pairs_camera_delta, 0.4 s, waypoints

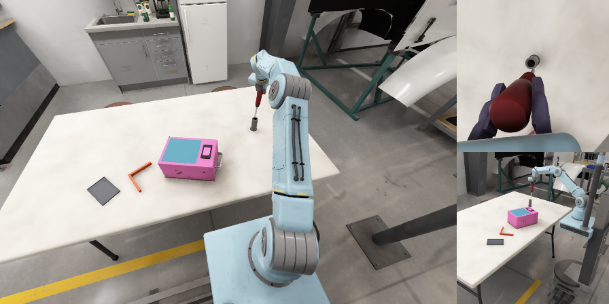R 191 -327 915, 24 32 92, 77 52 -38, 34. Base. Camera 1566, 0 -63 -78

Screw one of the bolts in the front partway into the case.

position x=+4 y=+23 z=-53 rotation rx=-2.9 ry=+12.8 rz=+24.8 grip=-34
